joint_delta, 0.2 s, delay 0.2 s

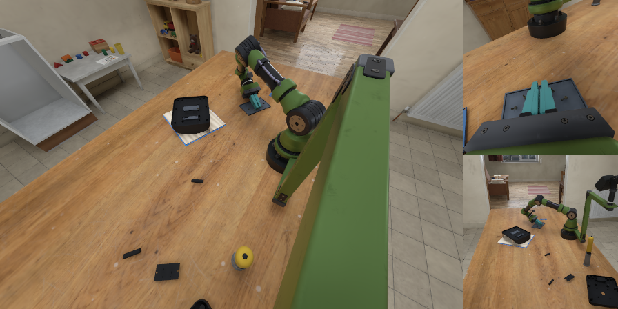R joints 23 69 -31 73 -116 -137 -151, 237 -233 21, -73 51 -46, 57 82 0, 7. Camera 16 436 537, 29 -51 -81, -87 -49 0

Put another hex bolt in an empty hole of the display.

R490492486503525478519493
